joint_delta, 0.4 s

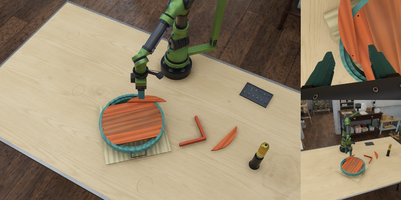R joints -9 8 -63 121 -10 66 29, 203 -247 154, 0 -1 -100, 97 -26 0, 64. Camera 1132 -463 1468, -54 15 -83, 28 96 -1

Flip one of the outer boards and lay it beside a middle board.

R510510503503513494492500
